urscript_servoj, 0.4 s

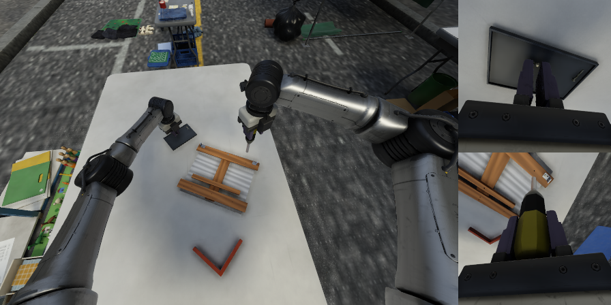R joints 91 27 -84 99 92 -96 42, 516 -78 274, 0 0 -100, 50 -86 0, 32. L joints 64 22 -63 44 61 -84 68, 683 277 36, 0 0 -100, 77 -64 0, 9. Torso joints 305. Base. Head 0 62. Camera 224 0 675, 47 0 -88, 0 -100 0
servoj([1.5863, 0.4718, -1.4671, 1.7316, 1.6001, -1.6795, 0.7349]) # right
rq_move(168) # right
servoj([1.1160, 0.3844, -1.0938, 0.7702, 1.0733, -1.4618, 1.1834]) # left
rq_move(232) # left
set_torso([0.305])
set_base([0.000, 0.000, 0.0000])
set_head([-0.0009, 1.0826])

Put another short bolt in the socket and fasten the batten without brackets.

servoj([1.5889, 0.4717, -1.4653, 1.7309, 1.6019, -1.6813, 0.7346]) # right
rq_move(255) # right
servoj([1.0896, 0.4114, -1.0174, 0.8317, 1.0220, -1.5108, 1.7711]) # left
rq_move(230) # left
set_base([0.000, 0.000, 0.0001])
set_head([-0.0037, 1.0817])
